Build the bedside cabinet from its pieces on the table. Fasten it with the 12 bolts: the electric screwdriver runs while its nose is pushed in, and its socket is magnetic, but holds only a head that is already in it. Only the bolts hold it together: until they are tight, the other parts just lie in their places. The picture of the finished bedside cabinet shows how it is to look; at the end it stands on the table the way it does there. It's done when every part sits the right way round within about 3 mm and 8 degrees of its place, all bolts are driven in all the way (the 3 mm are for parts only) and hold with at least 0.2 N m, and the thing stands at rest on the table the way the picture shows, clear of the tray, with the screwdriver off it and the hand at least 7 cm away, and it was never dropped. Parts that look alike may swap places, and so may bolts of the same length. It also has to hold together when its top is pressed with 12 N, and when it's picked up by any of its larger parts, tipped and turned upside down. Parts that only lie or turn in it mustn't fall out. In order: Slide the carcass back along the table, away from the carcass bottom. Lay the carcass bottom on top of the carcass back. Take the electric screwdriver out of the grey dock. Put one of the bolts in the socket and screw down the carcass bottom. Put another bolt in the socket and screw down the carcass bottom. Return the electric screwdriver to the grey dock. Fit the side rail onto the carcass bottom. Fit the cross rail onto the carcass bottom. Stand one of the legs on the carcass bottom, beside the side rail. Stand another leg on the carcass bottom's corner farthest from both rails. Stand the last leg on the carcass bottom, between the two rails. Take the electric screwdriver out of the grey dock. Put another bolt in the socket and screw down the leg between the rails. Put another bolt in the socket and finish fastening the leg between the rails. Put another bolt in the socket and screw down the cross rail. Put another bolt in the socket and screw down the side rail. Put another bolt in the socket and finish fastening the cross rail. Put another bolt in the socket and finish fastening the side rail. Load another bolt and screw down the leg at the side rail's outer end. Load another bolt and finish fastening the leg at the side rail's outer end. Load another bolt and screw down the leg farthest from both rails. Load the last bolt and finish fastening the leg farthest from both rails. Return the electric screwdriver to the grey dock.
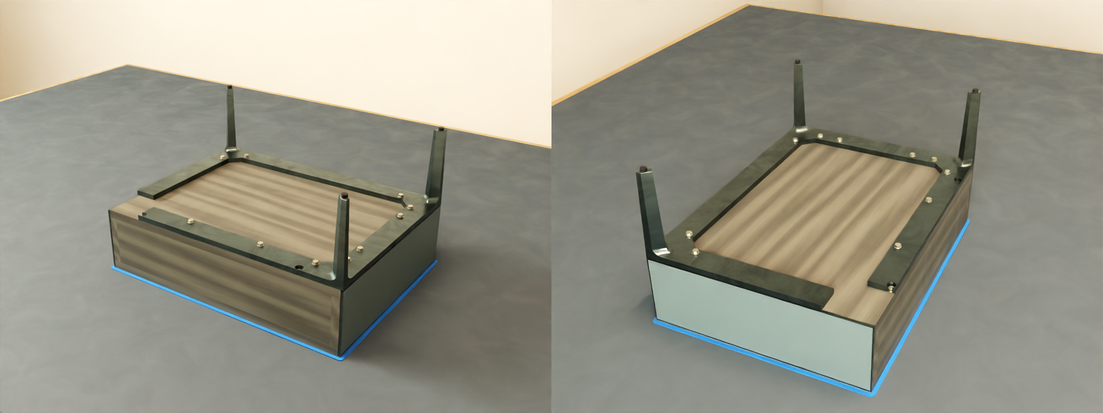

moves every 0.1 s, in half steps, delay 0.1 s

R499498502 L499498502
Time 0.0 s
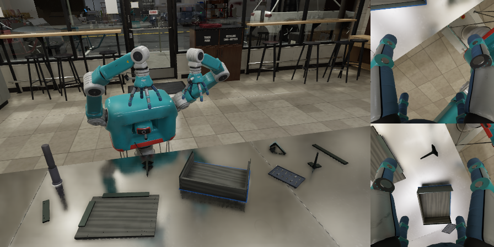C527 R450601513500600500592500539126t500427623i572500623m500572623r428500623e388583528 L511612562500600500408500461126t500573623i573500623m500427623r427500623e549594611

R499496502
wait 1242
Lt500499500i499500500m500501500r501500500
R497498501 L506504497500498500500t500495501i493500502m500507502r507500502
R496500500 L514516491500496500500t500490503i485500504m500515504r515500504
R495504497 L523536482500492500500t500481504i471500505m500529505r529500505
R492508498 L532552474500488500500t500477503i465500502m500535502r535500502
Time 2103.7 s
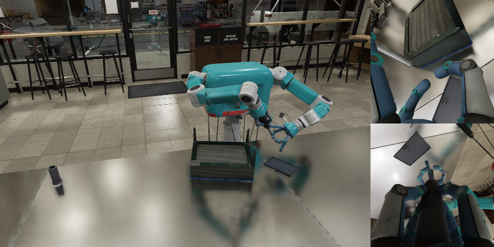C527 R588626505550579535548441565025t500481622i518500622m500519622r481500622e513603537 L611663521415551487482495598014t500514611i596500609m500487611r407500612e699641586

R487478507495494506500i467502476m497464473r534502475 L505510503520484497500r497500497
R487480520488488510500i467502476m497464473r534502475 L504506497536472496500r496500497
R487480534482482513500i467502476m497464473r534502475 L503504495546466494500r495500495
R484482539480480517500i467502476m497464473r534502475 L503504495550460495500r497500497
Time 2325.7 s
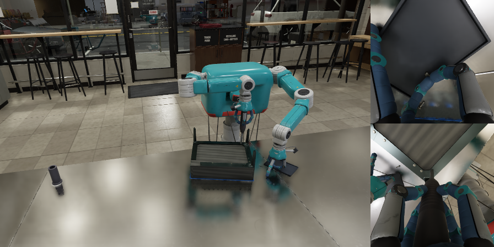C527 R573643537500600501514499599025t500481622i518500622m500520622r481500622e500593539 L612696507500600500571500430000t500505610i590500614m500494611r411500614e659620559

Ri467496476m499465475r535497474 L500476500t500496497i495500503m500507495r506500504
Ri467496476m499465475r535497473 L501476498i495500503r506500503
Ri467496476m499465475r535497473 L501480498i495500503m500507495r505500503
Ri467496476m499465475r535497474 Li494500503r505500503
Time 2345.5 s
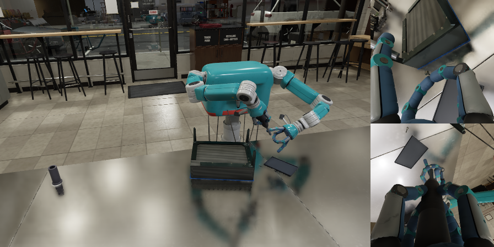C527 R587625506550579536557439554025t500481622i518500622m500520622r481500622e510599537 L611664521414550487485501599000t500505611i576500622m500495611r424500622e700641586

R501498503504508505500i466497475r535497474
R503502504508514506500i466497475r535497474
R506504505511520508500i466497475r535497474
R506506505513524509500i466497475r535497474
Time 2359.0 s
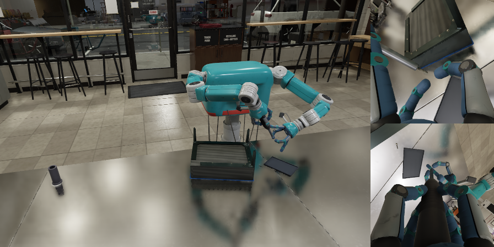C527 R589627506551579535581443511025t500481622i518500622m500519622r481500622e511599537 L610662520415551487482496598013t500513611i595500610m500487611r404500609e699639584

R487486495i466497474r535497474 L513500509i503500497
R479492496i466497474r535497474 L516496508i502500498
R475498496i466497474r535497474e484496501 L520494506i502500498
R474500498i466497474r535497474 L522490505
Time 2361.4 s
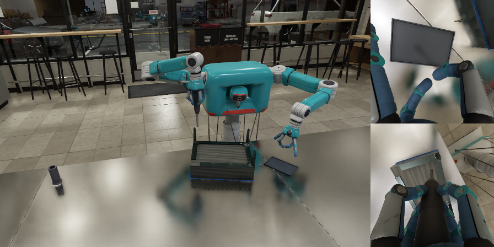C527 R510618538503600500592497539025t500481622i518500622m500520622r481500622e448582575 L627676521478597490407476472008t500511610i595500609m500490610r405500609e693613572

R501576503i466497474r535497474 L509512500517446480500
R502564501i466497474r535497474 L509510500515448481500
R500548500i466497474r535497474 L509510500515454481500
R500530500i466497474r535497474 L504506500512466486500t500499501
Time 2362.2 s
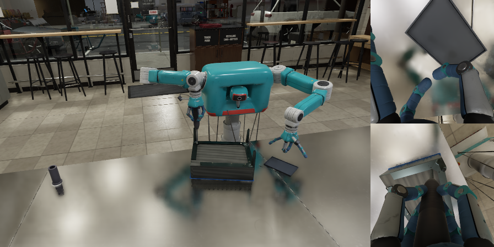C527 R510637538503600500592497539025t500481622i518500622m500519622r481500622e447587575 L630680521500600500429500429007t500510612i596500608m500489611r404500609e684612566

Ri466497474r535497474
Ri466497474r535497474
Ri466497474r535497474
Ri466497474r535497474
Ri466497474r535497474
Ri466497474r535497474
Ri466497474r535497474
Ri466497474r535497474
Ri466497474r535497474
Ri466497474r535497474
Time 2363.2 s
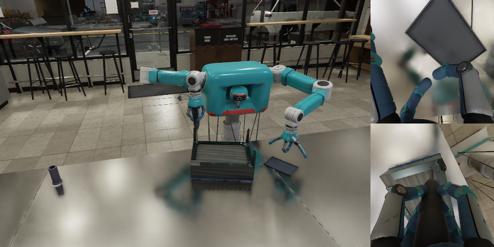C527 R510637538503600500592497539025t500481622i518500622m500519622r481500622e447587575 L630680521500600500429500429007t500510612i596500608m500489611r404500609e684612566

Ri466497474r535497474
Ri466497474r535497474
Ri466497474r535497474
Ri466497474r535497474
Ri466497474r535497474
Ri466497474r535497474
Ri466497474r535497474
Ri466497474r535497474
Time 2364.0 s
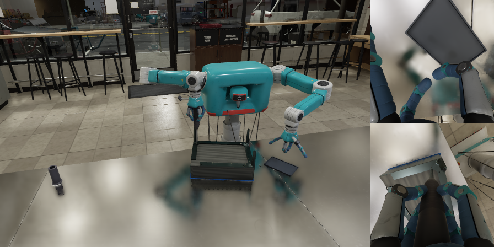C527 R510637538503600500592497539025t500481622i518500622m500519622r481500622e447587575 L630680521500600500429500429007t500510612i596500608m500489611r404500609e684612566

Ri466497474r535497474
Ri466497474r535497474
Ri466497474r535497474
Ri466497474r535497474
Ri466497474r535497474
Ri466497474r535497474
Ri466497474r535497474
Ri466497474r535497474
Ri466497474r535497474
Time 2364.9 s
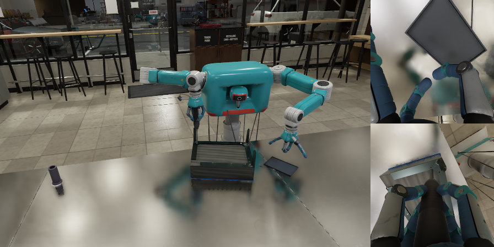C527 R510637538503600500592497539025t500481622i518500622m500519622r481500622e447587575 L630680521500600500429500429007t500510612i596500608m500489611r404500609e684612566

Ri466497474r535497474
Ri466497474r535497474
Ri466497474r535497474
Ri466497474r535497474
Ri466497474r535497474
Ri466497474r535497474
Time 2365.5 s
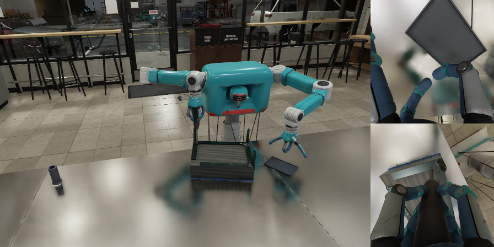C527 R510637538503600500592497539025t500481622i518500622m500519622r481500622e447587575 L630680521500600500429500429007t500510612i596500608m500489611r404500609e684612566

Ri466497474r535497474
Ri466497474r535497474
Ri466497474r535497474
Ri466497474r535497474
Ri466497474r535497474
Ri466497474r535497474
Ri466497474r535497474
Ri466497474r535497474
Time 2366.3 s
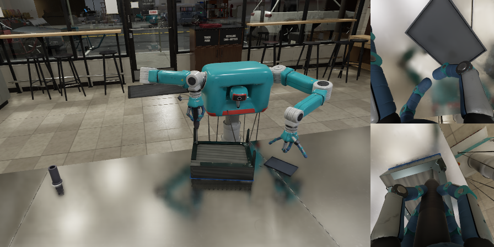C527 R510637538503600500592497539025t500481622i518500622m500519622r481500622e447587575 L630680521500600500429500429007t500510612i596500608m500489611r404500609e684612566

Ri466497474r535497474
Ri466497474r535497474
Ri466497474r535497474
Ri466497474r535497474
Ri466497474r535497474
Ri466497474r535497474
Ri466497474r535497474
Ri466497474r535497474
Ri466497474r535497474
Ri466497474r535497474
Ri466497474r535497474
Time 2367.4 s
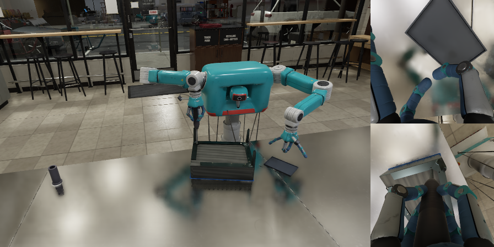C527 R510637538503600500592497539025t500481622i518500622m500519622r481500622e447587575 L630680521500600500429500429007t500510612i596500608m500489611r404500609e684612566

Ri466497474r535497474
Ri466497474r535497474
Ri466497474r535497474
Ri466497474r535497474
R499496502i466497474r535497474
R496496500i466497474r535497474
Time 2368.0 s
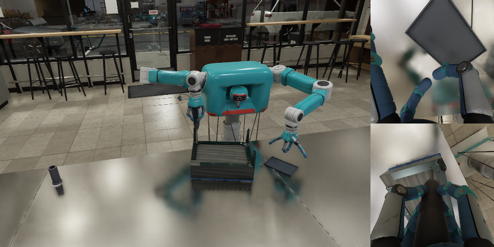C527 R510637538503600500592497539025t500481622i518500622m500519622r481500622e447587575 L630680521500600500429500429007t500510612i596500608m500489611r404500609e684612566

R493498501i466497474r535497474
R495498502i466497474r535497474
R499498502i466497474r535497474
R499498502i466497474r535497474
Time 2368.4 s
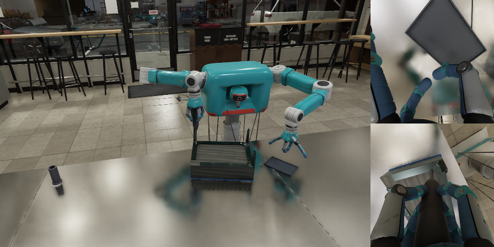C527 R509638538503600500592497539025t500481622i518500622m500519622r481500622e446588576 L630680521500600500429500429007t500510612i596500608m500489611r404500609e684612566

R501500503i466497474r535497474 L499496502
Ri466497474r535497474
R500498504i466497474r535497474
R499500502i466497474r535497474
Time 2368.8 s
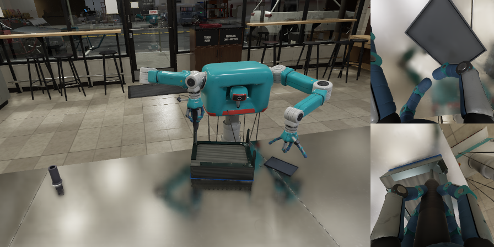C527 R509638538503600500592497539025t500481622i518500622m500519622r481500622e446588576 L630680521500600500429500429007t500510612i596500608m500489611r404500609e684612566

R499502502i466497474r535497474
R499496502i466497474r535497474
Ri466497474r534497474
Ri466497474r535497474
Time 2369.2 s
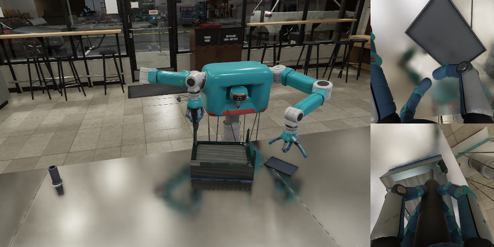C527 R509638538503600500592497539025t500481622i518500622m500520622r481500622e446588576 L630680521500600500429500429007t500510612i596500608m500489611r404500609e684612566

Ri466497474r535497474
Ri466497474r535497474
Ri466497474r535497474
Ri466497474r535497474
Ri466497474r535497474
Ri466497474r535497474
Ri466497474r535497474
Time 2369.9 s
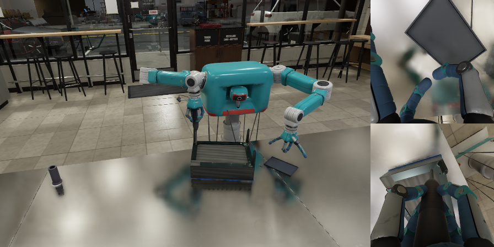C527 R509638538503600500592497539025t500481622i518500622m500520622r481500622e446588576 L630680521500600500429500429007t500510612i596500608m500489611r404500609e684612566

R499494502i466497474r535497474
R499490502i466497474r535497474
R501488503i466497474r535497474
R501488503i466497474r535497474
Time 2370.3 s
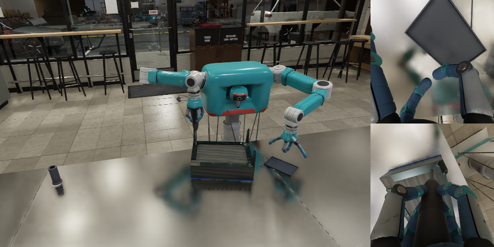C527 R509638538503600500592497539025t500481622i518500622m500519622r481500622e446588576 L629680521500600500429500429007t500510612i596500608m500489611r404500609e684612566

R501490503i466497474r535497474
Ri466497474r535497474
Ri466497474r535497474
Ri466497474r535497474
Ri466497474r535497474
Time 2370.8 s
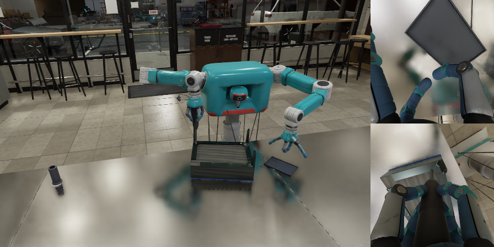C527 R509637538503600500592497539025t500481622i518500622m500519622r481500622e446588576 L630680521500600500429500429007t500510612i596500608m500489611r404500609e684612566

Ri466497474r535497474
Ri466497474r535497474
Ri466497474r535497474
Ri466497474r535497474
Ri466497474r535497474
Ri466497474r535497474
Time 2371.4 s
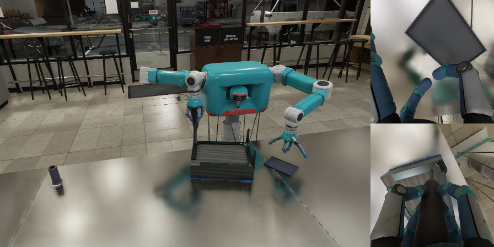C527 R509637538503600500592497539025t500481622i518500622m500519622r481500622e446588576 L630680521500600500429500429007t500510612i596500608m500489611r404500609e684612566

Ri466497474r535497474
Ri466497474r535497474
Ri466497474r535497474
Ri466497474r535497474
Ri466497474r535497474
Ri466497474r535497474
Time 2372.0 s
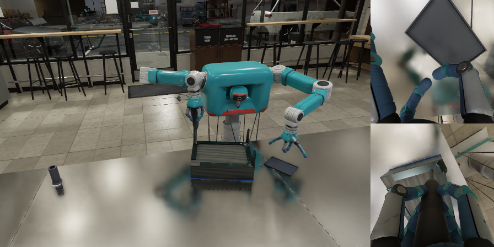C527 R509637538503600500592497539025t500481622i518500622m500519622r481500622e446588576 L629680521500600500429500429007t500510612i596500608m500489611r404500609e684612566

Ri466497474r535497474
Ri466497474r535497474
Ri466497474r535497474
Ri466497474r535497474
Ri466497474r535497474
Ri466497474r535497474
R502494501i466497474r535497474
R504496502i466497474r535497474
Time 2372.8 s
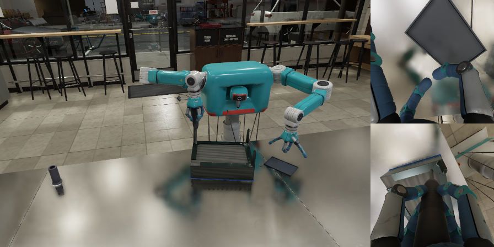C527 R509637538503600500592497539025t500481622i518500622m500519622r481500622e446588576 L629680521500600500429500429007t500510612i596500608m500489611r404500609e684612566

R502498501i466497474r535497474
Ri466497474r535497474
R501498503i466497474r535497474
Ri466497474r535497474
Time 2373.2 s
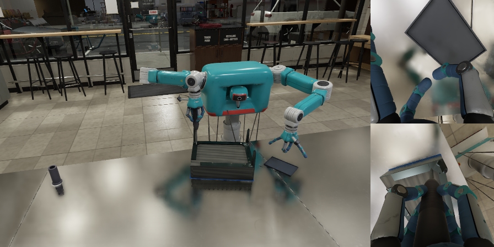C527 R509638538503600500592497539025t500481622i518500622m500519622r481500622e446588576 L629680521500600500429500429007t500510612i596500608m500489611r404500609e684612566

R501498503i466497474r535497474
R501498503i466497474r535497474
R501500503i466497474r535497474
R498504504i466497474r535497474
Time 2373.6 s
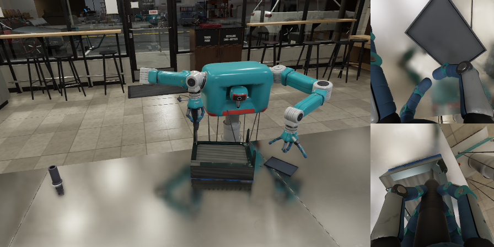C527 R509638538503600500592497539025t500481622i518500622m500519622r481500622e446588576 L630680521500600500429500429007t500510612i596500608m500489611r404500609e684612566

R499496502i466497475r535497475
Ri466497475r535497475
Ri466497474r535497474
Ri466497474r535497474
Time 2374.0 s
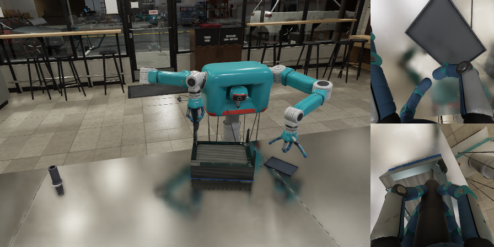C527 R509638538503600500592497539025t500481622i518500622m500519622r481500622e446588576 L630680521500600500429500429007t500510612i596500608m500489611r404500609e684612566

Ri466497474r535497474
Ri466497475r535497475
Ri466497475r535497475
Ri466497474r535497474
Ri466497474r535497474
Ri466497474r535497474
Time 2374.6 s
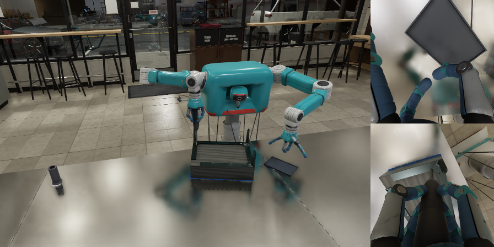C527 R509638538503600500592497539025t500481622i518500622m500519622r481500622e446588576 L630680521500600500429500429007t500510612i596500608m500489611r404500609e684612566

Ri466497475r535497475
R499494502i466497475r535497475
R499490502i466497475r535497475
R499486502i466497474r535497474
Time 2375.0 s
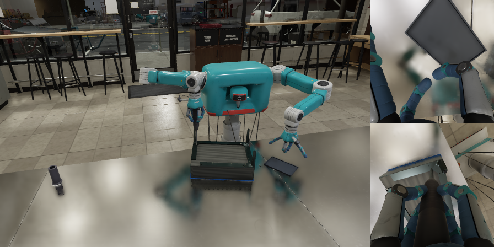C527 R509638538503600500592497539025t500481622i518500622m500520622r481500622e446588576 L629680521500600500429500429007t500510612i596500608m500489611r404500609e684612566

R499486502i466497474r535497474
R499488502i466497474r535497474
Ri466497475r535497475
Ri466497475r535497475
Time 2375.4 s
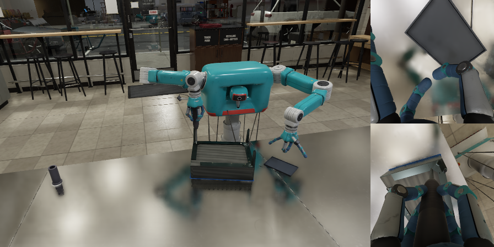C527 R509637538503600500592497539025t500481622i518500622m500520622r481500622e446588576 L629680521500600500429500429007t500510612i596500608m500489611r404500609e684612566

Ri466497474r535497474
Ri466497474r535497474
Ri466497474r535497474
Ri466497475r535497475
Ri466497475r535497475
Ri466497474r535497474
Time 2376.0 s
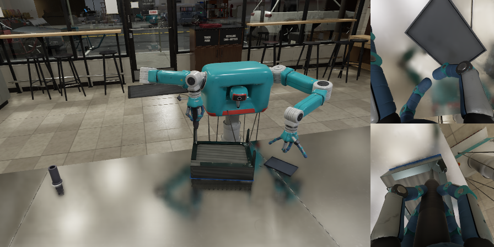C527 R509637538503600500592497539025t500481622i518500622m500520622r481500622e446588576 L629680521500600500429500429007t500510612i596500608m500489611r404500609e684612566

Ri466497474r535497474
Ri466497474r535497474
Ri466497475r535497475
Ri466497475r535497475
Ri466497474r535497474
Ri466497474r535497474
Ri466497474r535497474
Ri466497475r535497475
Ri466497475r535497475
Ri466497474r535497474
Ri466497474r535497474
Ri466497474r535497474
Ri466497475r535497475
R499496502i466497475r535497475
R499500502i466497474r535497474
Ri466497474r535497474
R502498501i466497474m501465474r535497474
Ri466497475m501465474r535497475
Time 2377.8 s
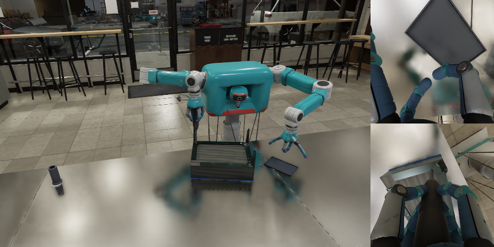C527 R509638538503600500592497539025t500481622i518500622m500519622r481500622e446588576 L629680521500600500429500429007t500510612i596500608m500489611r404500609e684612566

R501498503i466497475m501465474r535497475
R501498503i466497475m501465474r535497475
R499498502i466497474m501465474r535497474
R499500502i466497474m501465474r535497474
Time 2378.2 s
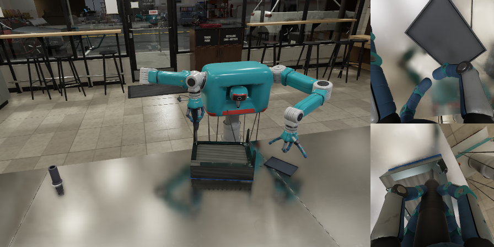C527 R509638538503600500592497539025t500481622i518500622m500520622r481500622e446588576 L629680521500600500429500429007t500510612i596500608m500489611r404500609e684612566

R499502502i466497475m501465474r535497475
R499496502i466497475m501465474r535497475
Ri466497475m501465474r535497475
Ri466497474m501465474r535497474
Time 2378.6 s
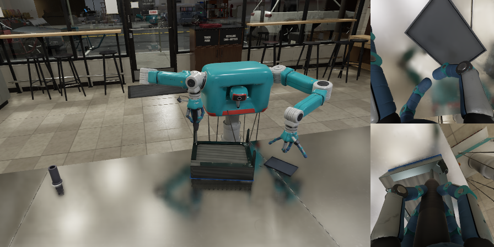C527 R509639538503600500592497539025t500481622i518500622m500519622r481500622e446588576 L629680521500600500429500429007t500510612i596500608m500489611r404500609e684612566

Ri466497474m501465474r535497474
Ri466497474m501465474r535497474
Ri466497475m501465474r535497475
Ri466497475m501465474r535497475
Ri466497475m501465474r535497475
Ri466497474m501465474r535497474
Ri466497474m501465474r535498474
Ri466497474m501465474r535498474
Ri466497475m501465474r535498475
R501496503i466497475m501465474r535498475
R501500503i466497475m501465474r535498475
R501502503i466497474m501465474r535498474
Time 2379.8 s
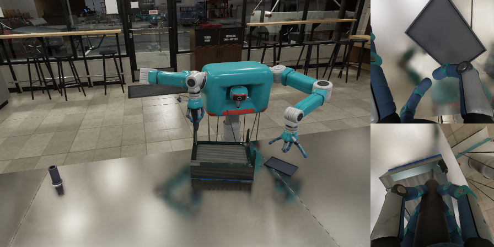C527 R509639538503600500592497539025t500481622i518500622m500519622r481500622e446588576 L630680521500600500429500429007t500510612i596500608m500489611r404500609e684612566

R499502502i466497474m501465474r535498474
R501502503i466498474m501465474r535498474
R501500503i466498475m501465474r535498475
R501500503i466498475m501465474r535498475
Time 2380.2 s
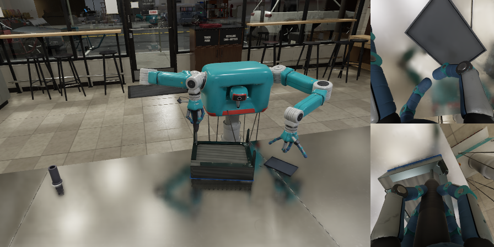C527 R509641538503600500592497539025t500481622i518500622m500519622r481500622e446589576 L629680521500600500429500429007t500510612i596500608m500489611r404500609e684612566

Ri466498475m501465474r535498475
Ri466498475m501465474r535498475
Ri466498475m501465474r535498475
Ri466498475m501465474r535498475
Ri466498475m501465474r535498475
Ri466498475m501465474r535498475
Ri466498475m501465474r535498475
Ri466498475m501465474r535498475
Ri466498475m501465474r535498475
R499502502i466498475m501465474r535498475
R501504503i466498475m501465474r535498475
R501506503i466498475m501465474r535498475
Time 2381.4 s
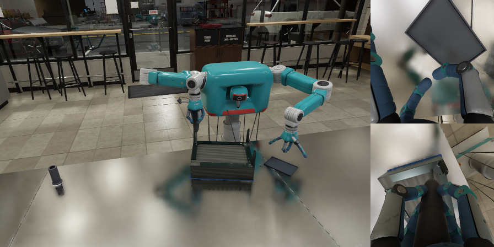C527 R509641538503600500592498539025t500481622i518500622m500519622r481500622e446589576 L630680521500600500429500429007t500510612i596500608m500489611r404500609e684612566

R499506502i466498475m501465474r535498475
R499504502i466498475m501465474r535498475
Ri466498475m501465474r535498475
Ri466498475m501465474r535498475
